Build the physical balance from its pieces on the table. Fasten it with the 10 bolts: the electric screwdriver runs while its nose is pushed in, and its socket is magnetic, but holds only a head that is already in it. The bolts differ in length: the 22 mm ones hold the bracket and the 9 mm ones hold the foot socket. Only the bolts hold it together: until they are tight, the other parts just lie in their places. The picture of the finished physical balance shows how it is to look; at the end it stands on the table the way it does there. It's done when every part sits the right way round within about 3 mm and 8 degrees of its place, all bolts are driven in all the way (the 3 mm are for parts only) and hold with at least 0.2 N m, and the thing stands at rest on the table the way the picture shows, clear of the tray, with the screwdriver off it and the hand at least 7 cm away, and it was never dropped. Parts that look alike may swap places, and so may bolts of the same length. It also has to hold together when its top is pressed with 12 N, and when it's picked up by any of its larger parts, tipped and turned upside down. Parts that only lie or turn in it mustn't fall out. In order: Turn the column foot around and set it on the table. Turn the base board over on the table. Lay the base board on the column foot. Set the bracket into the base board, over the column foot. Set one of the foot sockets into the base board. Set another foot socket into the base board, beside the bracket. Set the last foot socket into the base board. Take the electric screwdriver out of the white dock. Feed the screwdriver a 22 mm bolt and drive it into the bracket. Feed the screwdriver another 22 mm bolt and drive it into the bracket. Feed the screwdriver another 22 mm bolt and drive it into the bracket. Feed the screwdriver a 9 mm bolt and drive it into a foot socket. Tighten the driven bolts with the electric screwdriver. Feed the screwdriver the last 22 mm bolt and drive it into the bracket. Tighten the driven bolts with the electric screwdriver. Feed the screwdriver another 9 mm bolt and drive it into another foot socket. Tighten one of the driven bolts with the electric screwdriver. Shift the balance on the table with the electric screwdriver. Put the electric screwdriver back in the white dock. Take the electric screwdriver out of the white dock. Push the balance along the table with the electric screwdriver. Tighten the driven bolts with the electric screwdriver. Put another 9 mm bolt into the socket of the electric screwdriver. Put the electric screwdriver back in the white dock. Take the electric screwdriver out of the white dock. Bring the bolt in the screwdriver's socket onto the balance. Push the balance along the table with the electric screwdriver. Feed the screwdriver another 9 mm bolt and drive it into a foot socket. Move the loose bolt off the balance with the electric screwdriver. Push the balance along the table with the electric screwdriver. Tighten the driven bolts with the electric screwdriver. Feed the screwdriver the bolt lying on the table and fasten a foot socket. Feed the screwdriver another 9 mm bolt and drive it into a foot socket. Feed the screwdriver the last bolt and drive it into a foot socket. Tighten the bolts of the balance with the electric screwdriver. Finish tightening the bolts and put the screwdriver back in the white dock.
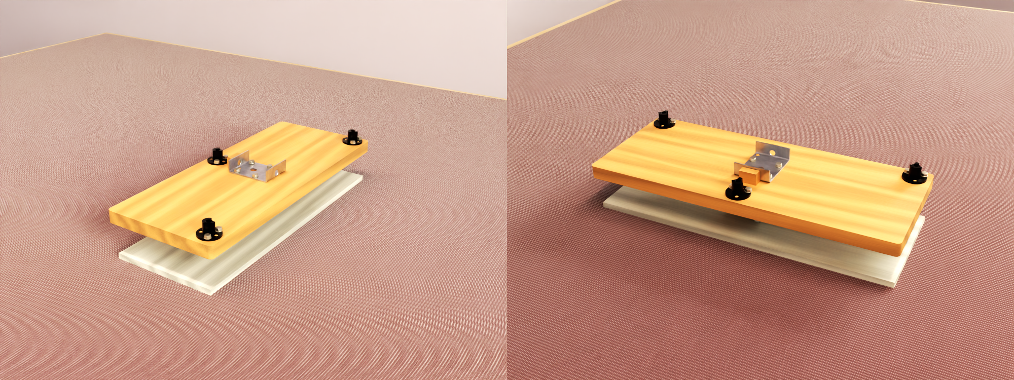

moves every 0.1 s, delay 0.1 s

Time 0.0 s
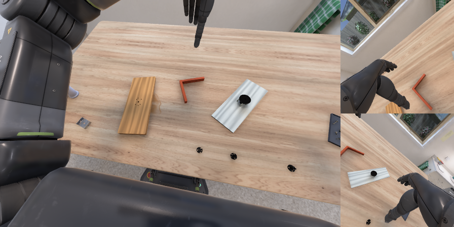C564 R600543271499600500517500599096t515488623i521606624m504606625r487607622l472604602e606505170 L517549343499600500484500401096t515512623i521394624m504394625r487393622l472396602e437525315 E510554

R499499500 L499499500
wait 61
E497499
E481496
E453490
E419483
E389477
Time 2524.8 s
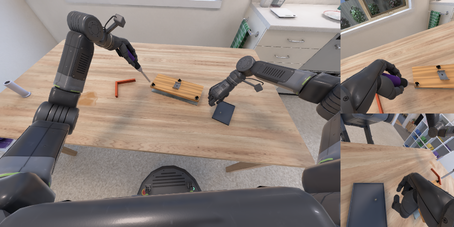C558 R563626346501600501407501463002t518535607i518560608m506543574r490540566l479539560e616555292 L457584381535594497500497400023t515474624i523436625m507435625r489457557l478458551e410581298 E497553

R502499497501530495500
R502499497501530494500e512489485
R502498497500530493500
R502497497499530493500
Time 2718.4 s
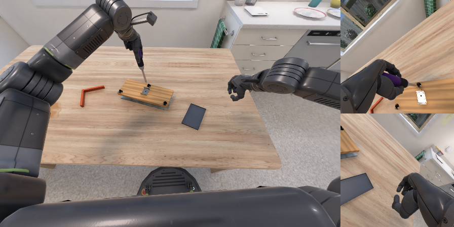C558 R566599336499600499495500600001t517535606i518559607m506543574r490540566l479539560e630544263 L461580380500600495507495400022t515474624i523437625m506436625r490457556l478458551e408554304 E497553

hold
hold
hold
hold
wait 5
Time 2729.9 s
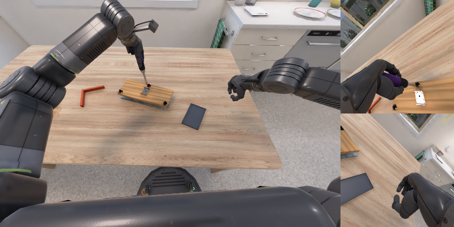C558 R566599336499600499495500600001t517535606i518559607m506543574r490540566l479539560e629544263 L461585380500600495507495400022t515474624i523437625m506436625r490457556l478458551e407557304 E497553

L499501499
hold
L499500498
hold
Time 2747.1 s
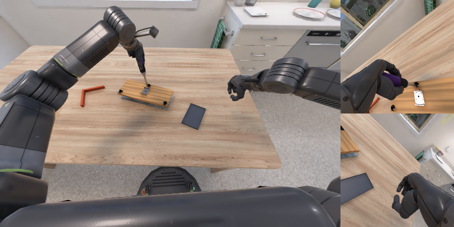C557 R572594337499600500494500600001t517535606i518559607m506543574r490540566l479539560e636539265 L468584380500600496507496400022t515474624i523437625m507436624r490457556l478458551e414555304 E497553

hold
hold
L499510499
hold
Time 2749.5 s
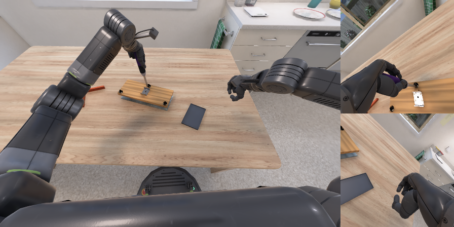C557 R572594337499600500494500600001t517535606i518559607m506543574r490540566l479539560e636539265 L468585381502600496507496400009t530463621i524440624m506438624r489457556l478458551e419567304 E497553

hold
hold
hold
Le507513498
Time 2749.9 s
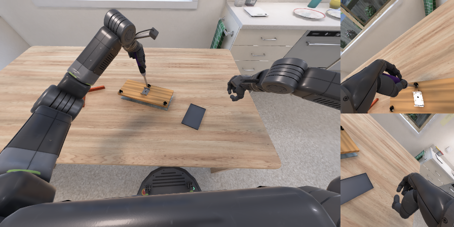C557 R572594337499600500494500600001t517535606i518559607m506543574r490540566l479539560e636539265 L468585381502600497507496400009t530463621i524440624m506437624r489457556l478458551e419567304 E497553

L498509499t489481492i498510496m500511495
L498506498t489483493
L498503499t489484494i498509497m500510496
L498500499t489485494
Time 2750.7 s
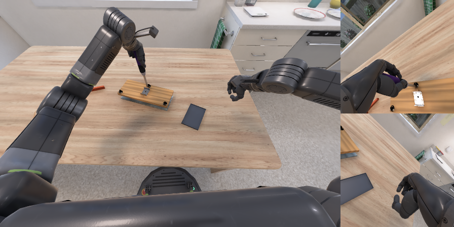C558 R566599337499600499495500600001t517535606i518559607m506543574r490540566l479539560e629544263 L462589380501600496507496400010t530464621i524440625m505437624r489457556l478458551e414573304 E497553

hold
L498503498t495489496i499507497m501507497
Lt496496499i500503499m500503499
L498502498t500501500i500499500m500499500
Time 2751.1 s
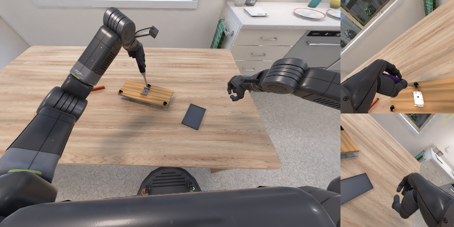C558 R566599336499600500495500600001t517535606i518559607m506543574r490540566l479539560e629544263 L462589380501600496507496400010t531464621i524439624m505437624r489457556l478458551e414573304 E497553

Lt499501500
Lt499502500i499498500m500498500
Lt498503501i500498500m500498500
Lt496506501i500495500m500495500r500500501l500500501
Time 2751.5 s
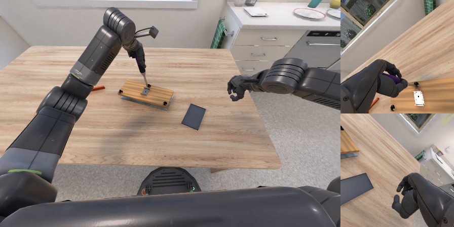C557 R572594337499600500494500600001t517535606i518559607m506543574r490540566l479539560e636539264 L468584380501600495507495400014t532465621i524437625m505435624r489457556l478458551e421568304 E497553

Lt489510502i500493500m500495500r500500504l501502504
Lt487511503m501497501r501501505l500501503
Lt485510503r501502509l501502505
Lt486506501i500499501m501499501l500500503
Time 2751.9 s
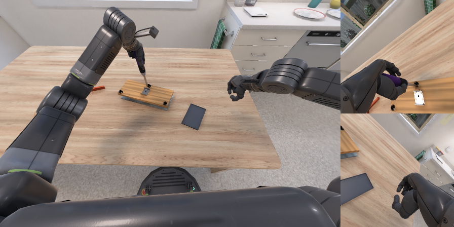C557 R572594337499600500494500600001t517535606i518559607m506543574r490540566l479539560e636539264 L468584380500600495507495400030t523476623i524430625m505430625r489458559l478460554e422568304 E497553

Lt488503500r500500508l500500503
Lt492500499r500500507l500500502
Lt497499500
Lt500498500
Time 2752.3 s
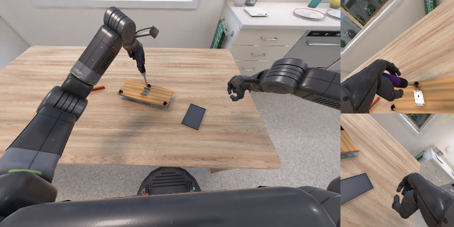C557 R572594337499600500494500600001t517535606i518559607m506543574r490540566l479539560e636539264 L468584380500600495507495400037t508482624i524429626m506429626r490460570l478460558e422568304 E497553

Lt502497500r500500503l501500501
Lt503497500r500500502
Lt504497500r500500501
Lt504497500r501500499l500501501
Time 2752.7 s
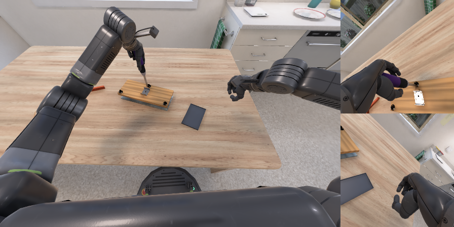C557 R572594337499600500494500600001t517535606i518559607m506543574r490540566l479539560e636539264 L468584380500600495508495400035t510479625i524429626m506429626r490460573l479460559e422568304 E497553

Lr501500498
Lt502498500r500500497
Lr500501496
Lr500500497
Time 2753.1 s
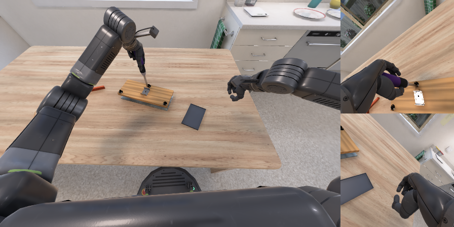C557 R572594337499600500494500600001t517535606i518559607m506543574r490540566l479539560e636539264 L468584380500600495508495400033t514477625i524429626m506429626r491460571l479461560e422568304 E497553

Lt501499499r500500496
L499501499r500499496
L499500499t500500499
L502499498499501502500r500498497
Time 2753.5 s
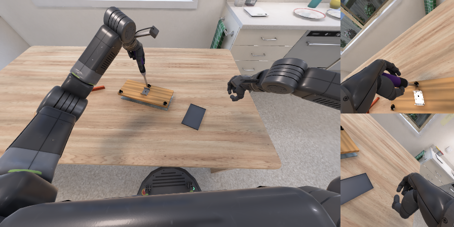C557 R572594337499600500494500600001t517535606i518559607m506543574r490540566l479539560e636539264 L468584380500600495508495400032t516477624i524429626m506429626r490461566l479461560e422568304 E497553

L505498498497501505500t499500500
L506498498497501505500r499499499
L502499499t499500501
L500500500500500501500r500499500
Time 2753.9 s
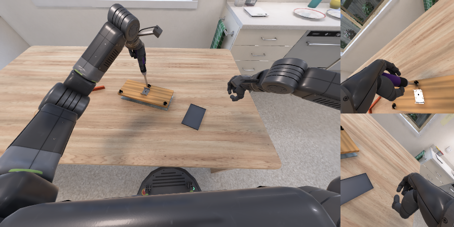C558 R566599337499600499495501600001t517535606i518559607m506543574r490540566l479539560e629544263 L463588379495600492506492401033t516477624i524429626m506429626r490459564l479461560e418571306 E497553

L499501500t499499500r500500501
Lt499499500
L499502499
Lt499499500r500501501
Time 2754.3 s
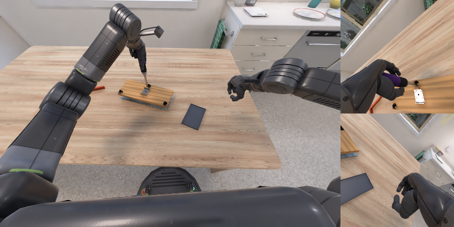C557 R572594337499600500494500600001t517535606i518559607m506543574r490540566l479539560e636539264 L469584380495600492507492401033t515477624i524429626m506429626r490459565l478461560e425566306 E497553

hold
hold
hold
hold
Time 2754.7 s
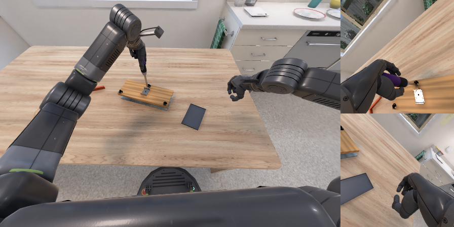C557 R572594337499600500494500600001t517535606i518559607m506543574r490540566l479539560e636539264 L469584380495600492507492401033t514477624i524429626m506429626r490460566l479461560e425566306 E497553

hold
hold
Lt500499500
hold
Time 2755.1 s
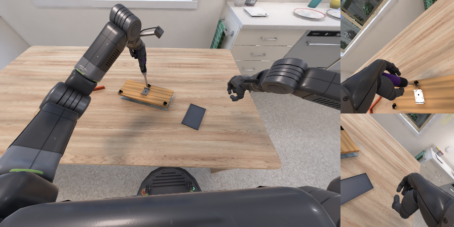C557 R572594337499600500494500600001t517535606i518559607m506543574r490540566l479539560e636539264 L469584380495600492507492401033t514477624i524429626m506429626r490460566l479461560e425566306 E497553

Lt500498500i500501500
hold
L499501498t500499500i500504500m500503500
Li500506500m500506500
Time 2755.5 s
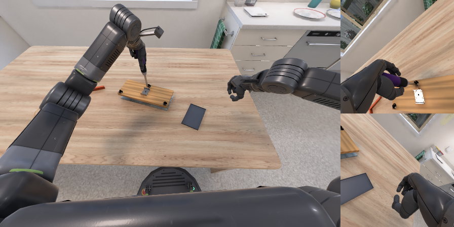C557 R572594337499600500494500600001t517535606i518559607m506543574r490540566l479539560e636539264 L469584380495600492507492401032t515476624i524430626m506429626r490460566l479461560e425566306 E497553

Lt500501500i500506500
L498501498m500501500
Lt501489498i499505498m500504498r500500499l500499499
Lt502479495i498509497m500509496r500500497l501500497
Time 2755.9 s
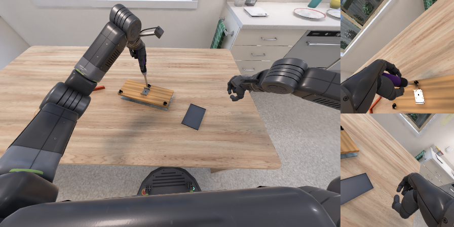C558 R566599337499600500495500600001t517535606i518559607m506543574r490540566l479539560e629544263 L463589380495600492506493400029t515478624i524434626m506433626r490460566l479461560e418571306 E497553

Lt502474492i498513496m499513495l501500497
Li498513496r500500497l501499497
Lt502478493i498513496r500500497l501499497
hold
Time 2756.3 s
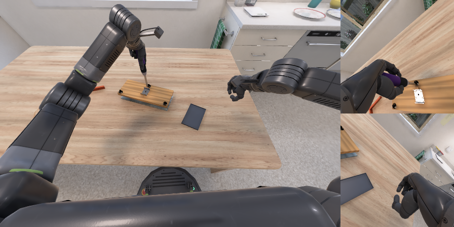C558 R566599336499600500495500600001t517535606i518559607m506543574r490540566l479539560e629544263 L463589379495600492506493400023t515473624i524435626m506434625r490460563l479461557e418571306 E497553

Lt501478493r500500497l500500498
Ll500500498
Lr500499497l500500498
Ll500499498e515516499
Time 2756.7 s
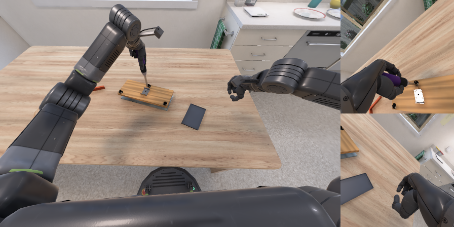C558 R566599337499600500495500600001t517535606i518559607m506543574r490540566l479539560e629544263 L463589379495600492506493400023t515473624i524435625m506434625r490460560l479460554e418571306 E497553

Lr500499498l500499498
Lr500499498
Ll500499499
L497501498500500499500r500499498l500499499
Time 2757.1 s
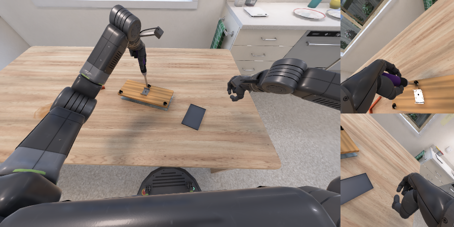C557 R572595337499600500494500600001t517535606i518559607m506543574r490540566l479539560e636539264 L469584380495600492507493401023t515473624i524435625m505434625r490459558l478459552e428570305 E497553

L493500497500500497500
L489500496501500494500t501478493r500499499
L485501496501500491500
L483501495502500489500r500499499
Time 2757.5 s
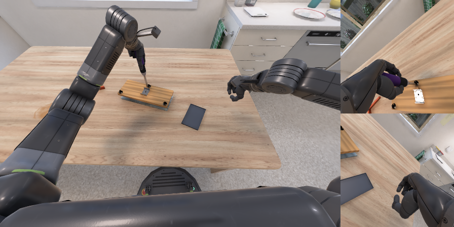C557 R572595337499600499494500600001t517535606i518559607m506543574r490540566l479539560e636539264 L468584379499600493507493400023t515473624i524435625m505434625r490459557l478458551e426572304 E497553

L483502495502500489500t500478493
L484502495502500489500r500499499
L484503496501500490500r500499499
L483504496501500490500
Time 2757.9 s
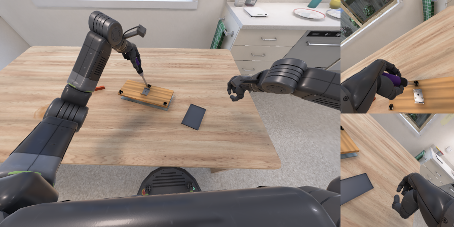C557 R572595337499600500494500600001t517535606i518559607m506543574r490540566l479539560e636539264 L463584378514599497506496400023t515473624i524435625m505434625r490458557l478458551e419577300 E497553

L484504495502501489500
L484504495502500490500
L485504496501500490500
L488501497501500493500
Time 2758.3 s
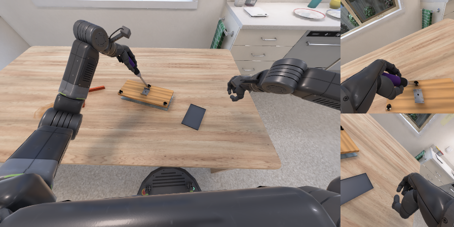C557 R572595337499600500494500600001t517535606i518559607m506543574r490540566l479539560e636539264 L457586377528596500505498400023t515473624i524435625m505434625r490457556l478458551e413582294 E497553

L492497498500500496500
L495491498
L497484498
L498482499
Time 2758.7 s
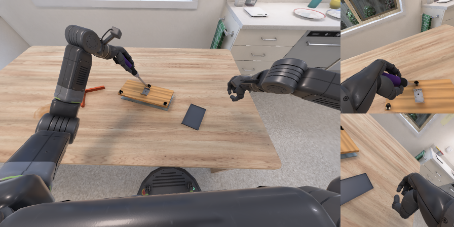C558 R566600337500600499495501600001t517535606i518559607m506543574r490540566l479539560e630544263 L448591376535594500505498400023t515473624i524435625m505434625r490457556l478458551e404589292 E497553

L499483499
L499487499
hold
hold
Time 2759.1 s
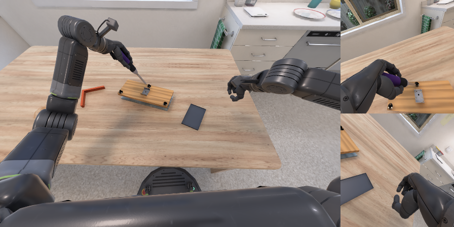C558 R566600337500600500495500600001t517535606i518559607m506543574r490540566l479539560e630544263 L447585376535594500505498400023t515473624i524435625m505434625r490457556l478458551e404586294 E497553

hold
Lt500478493
hold
hold
hold
hold
hold
hold
hold
hold
Li498513496
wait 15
Lm501511496
hold
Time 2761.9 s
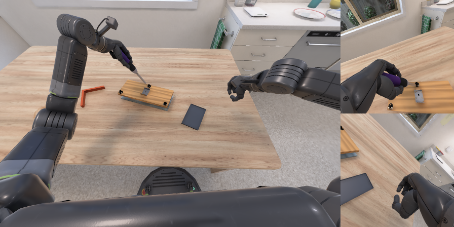C558 R566600336500600499495500600001t517535606i518559607m506543574r490540566l479539560e630544263 L447585376535594500505498400023t514473624i524435625m505434625r490457556l478458551e404586294 E497553

hold
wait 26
L498497498500500501500
L495496496500499502500
L491495493500497505500
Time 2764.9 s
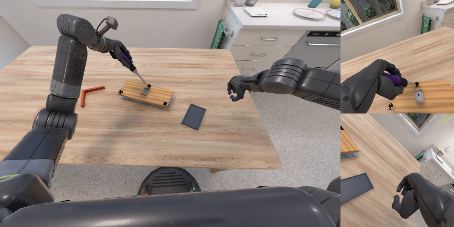C558 R566600336500600499495500600001t517535606i518559607m506543574r490540566l479539560e630544263 L447585376534594500505498400023t514473624i524435625m507434625r490457556l478458551e404585294 E497553

L488494489499495508500t501477492
L484493487498493511500
L481493486497492514500
L479494485497491515500
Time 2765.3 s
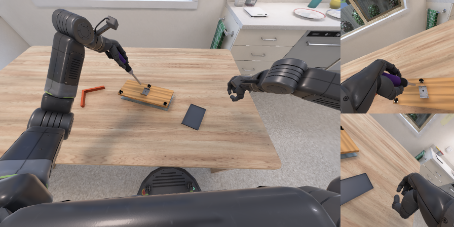C558 R566600336500600500495500600001t517535606i518559607m506543574r490540566l479539560e630544263 L441583372522597500513497401023t514473624i524436625m507434625r490457556l478458551e401583293 E497553

L479494485497491515500
L480497486497492514500t501477493
L482498489498492513500
L485501491498494510500
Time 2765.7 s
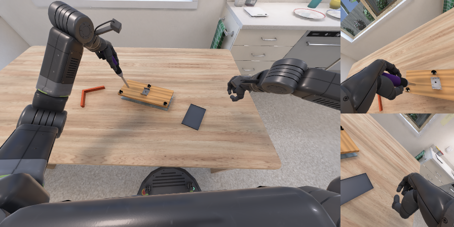C558 R566600337500600500495500600001t517535606i518559607m506543574r490540566l479539560e630544263 L434582367504600499524498403023t514473624i524436625m507434625r490457556l478458551e399580293 E497553

L489502493498496507500
L493502496499497505500
L497502498
hold
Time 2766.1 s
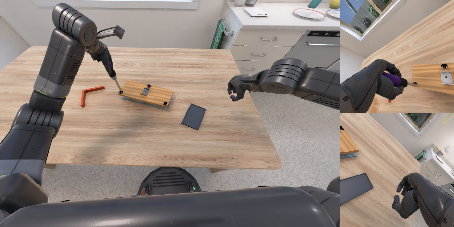C558 R566600337500600499495500600001t517535606i518559607m506543574r490540566l479539560e630544263 L428583365493600496531498405023t514473624i524436625m507434625r490457556l478458551e397579293 E497553

L500500499
hold
hold
hold
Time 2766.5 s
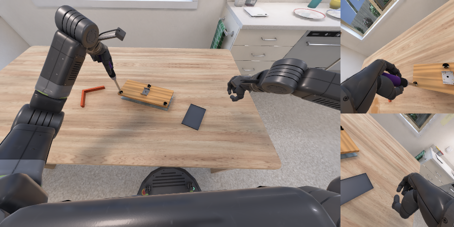C558 R566600337500600499495500600001t517535606i518559607m506543574r490540566l479539560e630544263 L428584365492600496531499405023t514473624i524436625m506435625r490457556l478458551e397579293 E497553

Lm499511495
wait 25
L500499499
L501501499m500510496
L502504499
L502507499
